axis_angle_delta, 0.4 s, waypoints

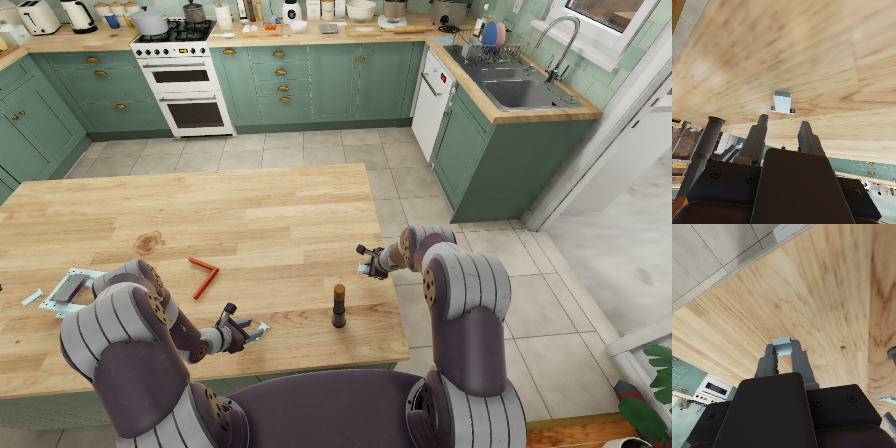R 553 -168 72, 39 27 -88, -91 28 -31, 22. L 381 226 49, 46 -47 -76, 70 72 -3, 44. Base. Camera 20 -6 962, 64 -6 -76, -9 -100 0

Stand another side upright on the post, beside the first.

right position: 2.0 -0.4 2.8; rotation: -0.72 -0.16 0.68 35.2; gripper: 2.0
left position: -0.3 -0.5 -0.8; rotation: 0.24 -0.11 0.97 7.7
base: 0.0 0.0 0.0
